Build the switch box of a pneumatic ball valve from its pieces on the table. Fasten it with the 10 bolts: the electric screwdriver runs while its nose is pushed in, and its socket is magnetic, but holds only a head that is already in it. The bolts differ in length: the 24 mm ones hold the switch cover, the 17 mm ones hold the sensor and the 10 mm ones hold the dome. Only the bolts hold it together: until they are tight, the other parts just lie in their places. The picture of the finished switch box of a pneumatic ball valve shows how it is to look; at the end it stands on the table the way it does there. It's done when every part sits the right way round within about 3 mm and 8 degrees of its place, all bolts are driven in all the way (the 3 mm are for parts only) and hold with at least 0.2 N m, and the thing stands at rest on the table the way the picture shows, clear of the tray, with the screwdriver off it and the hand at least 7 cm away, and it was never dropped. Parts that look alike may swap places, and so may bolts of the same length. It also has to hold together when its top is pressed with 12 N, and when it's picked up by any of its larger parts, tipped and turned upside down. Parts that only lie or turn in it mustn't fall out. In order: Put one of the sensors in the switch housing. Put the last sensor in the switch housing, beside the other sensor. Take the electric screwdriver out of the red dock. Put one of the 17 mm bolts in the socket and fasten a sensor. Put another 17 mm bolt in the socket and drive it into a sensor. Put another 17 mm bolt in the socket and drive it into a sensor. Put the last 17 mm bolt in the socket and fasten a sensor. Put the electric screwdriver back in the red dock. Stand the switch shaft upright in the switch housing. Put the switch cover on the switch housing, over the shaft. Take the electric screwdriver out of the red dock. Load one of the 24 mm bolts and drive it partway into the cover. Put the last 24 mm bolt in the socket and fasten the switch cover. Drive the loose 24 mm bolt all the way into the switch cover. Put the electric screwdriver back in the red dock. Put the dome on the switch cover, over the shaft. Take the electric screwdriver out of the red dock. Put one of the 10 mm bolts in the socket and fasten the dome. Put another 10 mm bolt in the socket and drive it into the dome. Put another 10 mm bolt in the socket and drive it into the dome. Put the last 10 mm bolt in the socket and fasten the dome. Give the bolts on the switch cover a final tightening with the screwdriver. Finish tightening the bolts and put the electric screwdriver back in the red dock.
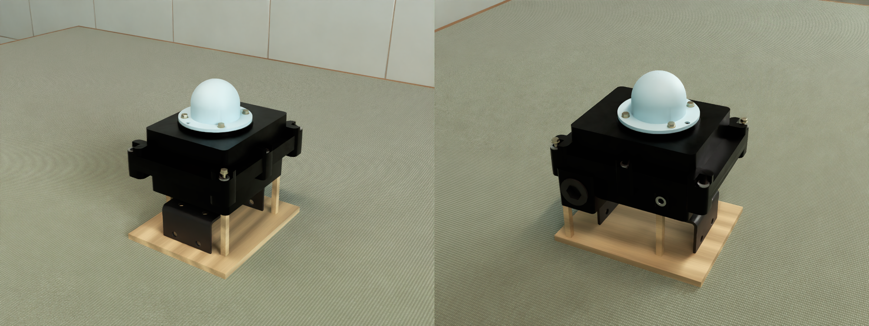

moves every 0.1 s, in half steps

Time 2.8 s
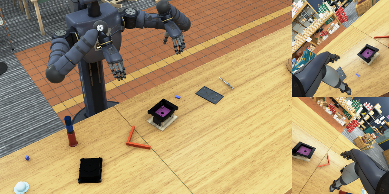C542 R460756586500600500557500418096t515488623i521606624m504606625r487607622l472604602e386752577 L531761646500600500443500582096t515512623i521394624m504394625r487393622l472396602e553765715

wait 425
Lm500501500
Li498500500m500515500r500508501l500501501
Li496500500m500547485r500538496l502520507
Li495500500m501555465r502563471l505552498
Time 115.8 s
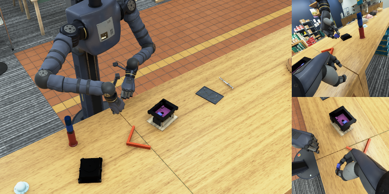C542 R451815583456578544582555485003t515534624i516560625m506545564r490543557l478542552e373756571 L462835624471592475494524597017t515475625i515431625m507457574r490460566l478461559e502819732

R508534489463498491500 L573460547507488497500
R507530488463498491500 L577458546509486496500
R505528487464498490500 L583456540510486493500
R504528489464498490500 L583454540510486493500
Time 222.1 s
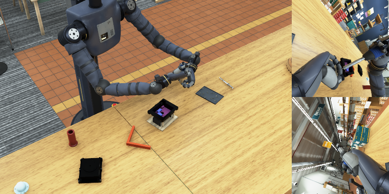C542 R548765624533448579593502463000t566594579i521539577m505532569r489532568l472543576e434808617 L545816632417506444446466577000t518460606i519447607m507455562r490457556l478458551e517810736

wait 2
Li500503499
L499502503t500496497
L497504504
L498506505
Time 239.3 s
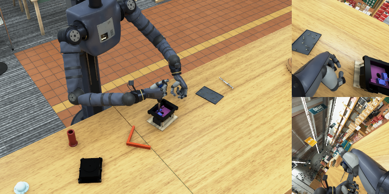C542 R522787604558490581580490441000t566594579i521538576m505532569r489531568l472543575e400812601 L540837625457569442410463523004t518467607i518439608m507457574r490460566l479461560e518810736

hold
hold
hold
R500500500
R500502500 L500500500
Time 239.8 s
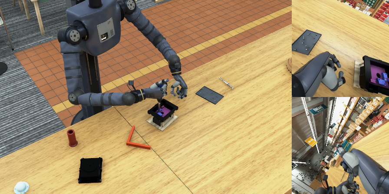C542 R521787604558490581580490441000t566594579i521538576m505532569r489531568l472543575e400812602 L540837625457569442410463523004t518467607i518439608m507457574r490460566l479461560e518810736

hold
R500502500
R498504501
hold
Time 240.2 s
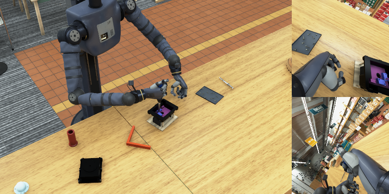C542 R521787604558490581580490441000t566594579i521538576m505532569r489531568l472543575e400812602 L540837625457569442410463523004t518467607i518439608m507457574r490460566l479461560e518810736

hold
hold
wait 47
R500506500
R503512501
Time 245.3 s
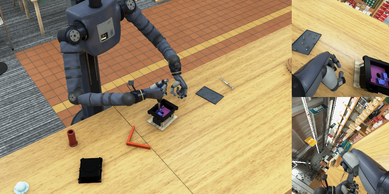C542 R521787605558491581580490441000t567594579i521538576m505532569r489531568l472543575e400812602 L540837625457569442410463523004t518467607i518439608m507457574r490460566l479461560e518810736

R503514501
R501512502
R501514502
R501514502
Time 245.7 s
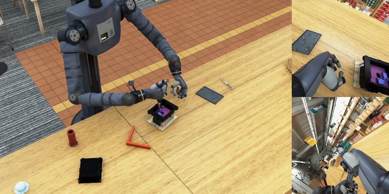C542 R522788605558492581580489441000t567594579i521538576m505532569r489531568l472543575e400813603 L540836625457569442410463523004t518467607i518439608m507457574r490460566l479461560e518810736

R503514501
R502514499
hold
hold
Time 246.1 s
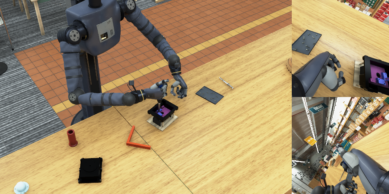C542 R522789605558492581580489441000t567594579i521538576m505532569r489531568l472543575e400813602 L540836625457569442410463523004t518467607i518439608m507457574r490460566l479461560e518810736

hold
hold
Re512524539
hold
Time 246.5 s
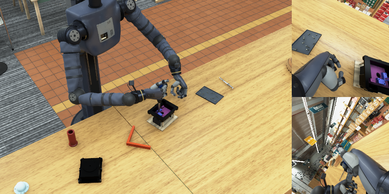C542 R522789605558492581580489442000t567594579i521538576m505532569r489531568l472543575e401814605 L540836625457569442410463523004t518467607i518439608m507457574r490460566l479461560e518810736

R502514499 L505502502502500499500t500495500i500505500
L513502509506496499500
L522502518511490499500i501505500
L533498528514482498500i501505500
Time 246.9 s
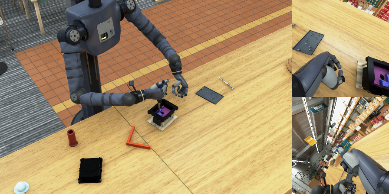C542 R522789605558492581580489441000t567594579i521538576m505532569r489531568l472543575e402815606 L542837628459572443409463518000t518463607i519444608m507457574r490460566l479461560e519809736

L540496534520478495500i501505499
L542496538522478496500t500498499
R499514498 L542498538524476495500t500496500i500502500
L541498536524476495500t500495500i500501500
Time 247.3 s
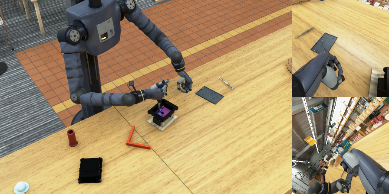C542 R522789605558492581580489441000t567594579i521538576m505532569r489531568l472543575e401815606 L552836636471581449407465496000t518461607i519448608m507457574r490460566l479461560e521807736

L540498532524476495500t500498500
R502514499 L538498533526474494500t500498498i500504498r500500499l500500499e518480483
L537498531526474494500t501496497i501505497m500500497r500500497l500500497
L540500532524476495500
